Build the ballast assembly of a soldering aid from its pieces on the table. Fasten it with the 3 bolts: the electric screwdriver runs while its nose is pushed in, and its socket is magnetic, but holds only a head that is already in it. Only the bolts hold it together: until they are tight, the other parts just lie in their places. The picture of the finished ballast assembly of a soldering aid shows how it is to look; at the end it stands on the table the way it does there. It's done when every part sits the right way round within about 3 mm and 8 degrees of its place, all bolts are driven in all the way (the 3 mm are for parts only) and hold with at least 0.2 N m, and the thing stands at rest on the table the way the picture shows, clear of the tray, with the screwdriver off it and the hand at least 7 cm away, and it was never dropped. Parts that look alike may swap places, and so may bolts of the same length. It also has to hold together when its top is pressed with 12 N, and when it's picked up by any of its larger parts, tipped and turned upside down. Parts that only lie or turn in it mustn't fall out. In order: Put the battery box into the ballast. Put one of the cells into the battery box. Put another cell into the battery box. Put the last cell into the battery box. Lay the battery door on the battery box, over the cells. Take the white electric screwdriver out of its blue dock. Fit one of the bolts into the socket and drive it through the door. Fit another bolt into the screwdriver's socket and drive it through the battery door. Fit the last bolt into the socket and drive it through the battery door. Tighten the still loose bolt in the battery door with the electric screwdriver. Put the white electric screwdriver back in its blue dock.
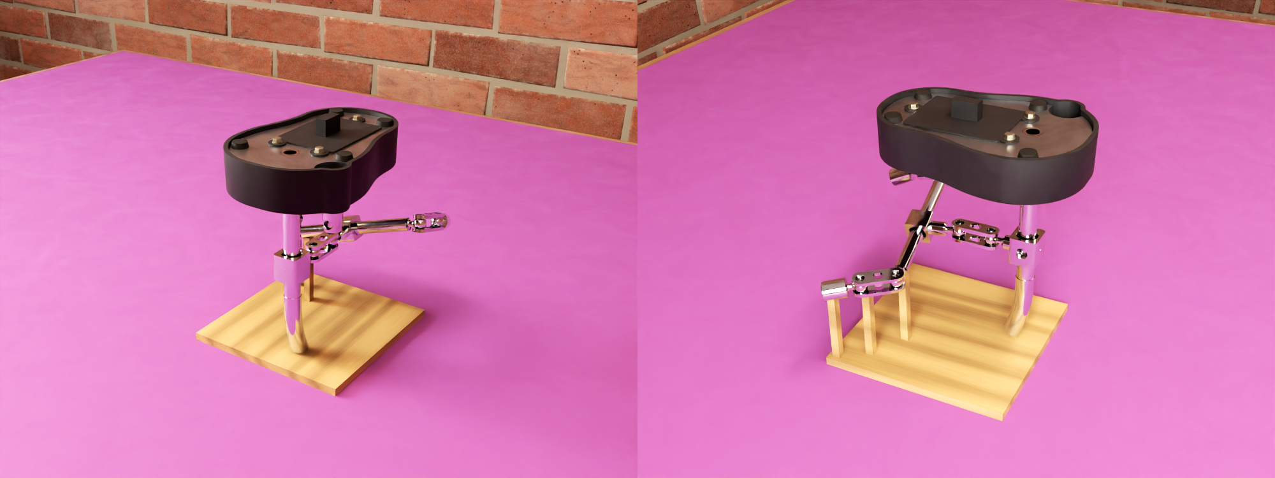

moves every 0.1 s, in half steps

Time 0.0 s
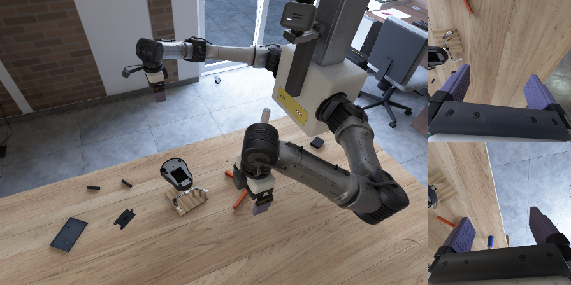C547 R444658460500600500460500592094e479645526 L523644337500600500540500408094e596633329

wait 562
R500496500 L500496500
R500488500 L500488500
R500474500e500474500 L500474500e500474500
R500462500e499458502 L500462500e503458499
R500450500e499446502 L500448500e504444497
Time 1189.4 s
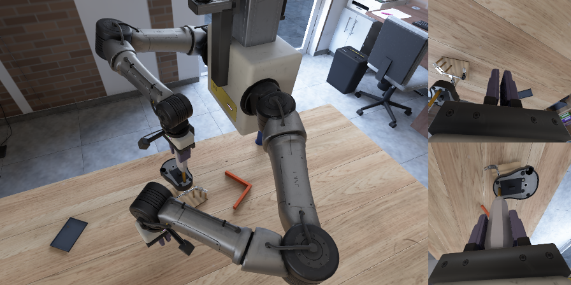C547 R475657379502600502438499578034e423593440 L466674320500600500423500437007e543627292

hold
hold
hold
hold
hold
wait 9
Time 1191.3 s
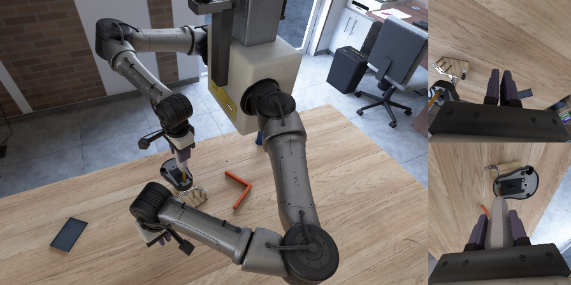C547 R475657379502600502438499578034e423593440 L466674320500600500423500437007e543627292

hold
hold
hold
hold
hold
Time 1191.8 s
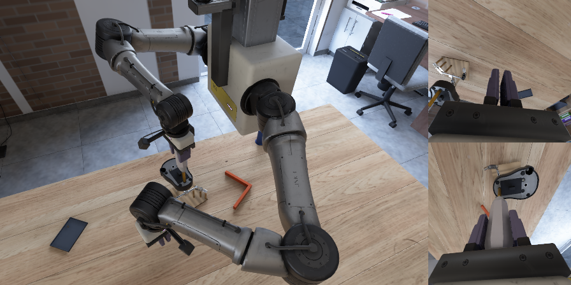C547 R475657379502600502438499578034e423593440 L466674320500600500423500437007e543627292

hold
hold
hold
hold
hold
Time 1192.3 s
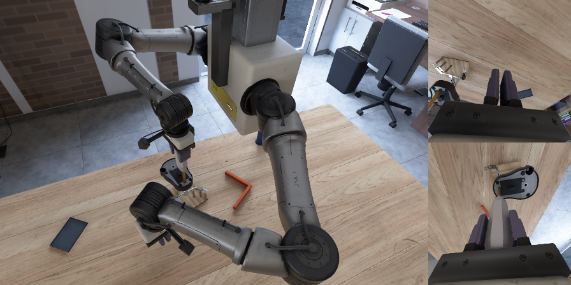C547 R475657379502600502438499578034e423593440 L466674320500600500423500437007e543627292

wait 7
R500502500
R501502503
R501506503
R499510502
R500512500
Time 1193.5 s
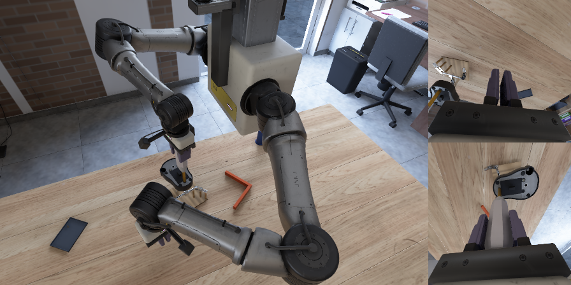C547 R475657379501600501438500578034e422593440 L466674320500600500423500437007e543627292

R500510500
hold
hold
hold
R500508500
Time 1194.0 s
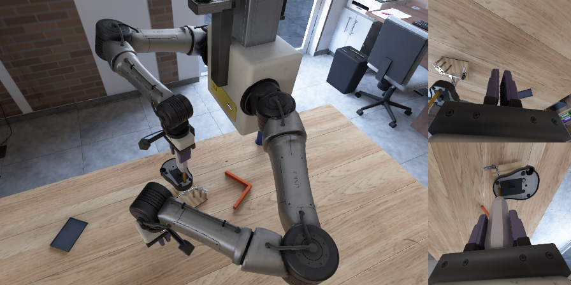C547 R475658379501600501438500578034e422593440 L466674320500600500423500437007e543627292

hold
R499508502
hold
hold
R500508500
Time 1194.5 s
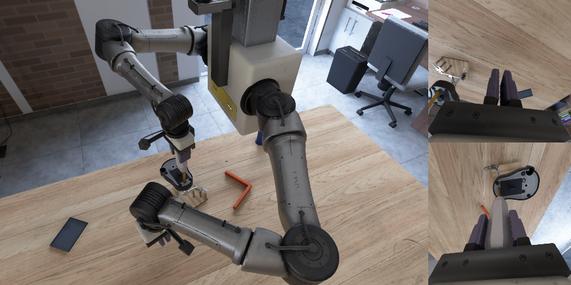C547 R475658379502600501438500578034e422594440 L466674320500600500423500437007e543627292

hold
R500508500
R500508500
hold
R500510500
